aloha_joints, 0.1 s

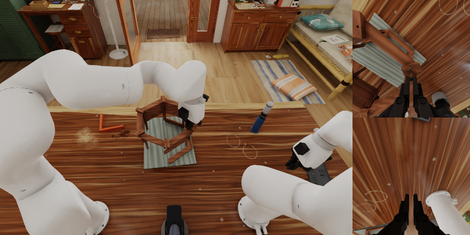R joints -24 -28 -29 158 -9 64 49, 209 -506 120, -12 27 -96, -99 3 13, 8. L joints 48 6 5 109 0 64 10, 359 -75 230, 0 0 -100, -69 -72 1, 6. Camera -83 -3 804, 64 -2 -77, -4 -100 0
[0.844, 0.112, 0.093, 1.902, -0.007, 1.125, 0.174, 0.07, -0.423, -0.484, -0.513, 2.750, -0.165, 1.111, 0.857, 0.09]

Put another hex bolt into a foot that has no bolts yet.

[0.844, 0.113, 0.093, 1.902, -0.007, 1.126, 0.174, 0.00, -0.515, -0.450, -0.522, 2.796, -0.303, 0.901, 0.913, 0.10]
